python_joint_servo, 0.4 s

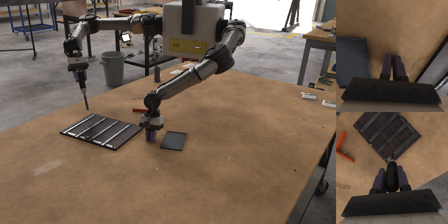R joints 56 86 -66 110 103 -51 -34, 459 -428 195, 37 43 -82, 77 -64 1, 27. L joints 85 5 -122 72 84 -55 75, 577 -4 15, 18 1 -98, 1 -100 -1, 10. Torso joints 309. Base. Camera 1660 472 705, -85 -31 -43, -35 94 2
right.servo_j([0.984, 1.508, -1.158, 1.927, 1.802, -0.895, -0.587])
right.gripper.move(0.027)
left.servo_j([1.485, 0.081, -2.132, 1.262, 1.465, -0.952, 1.309])
left.gripper.move(0.010)
torso.move(0.309)
base.move(0.000, 0.000, 0.000)

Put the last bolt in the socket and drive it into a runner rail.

right.servo_j([0.984, 1.509, -1.157, 1.929, 1.804, -0.893, -0.588])
right.gripper.move(0.000)
left.servo_j([1.484, 0.081, -2.133, 1.262, 1.463, -0.951, 1.309])
left.gripper.move(0.000)
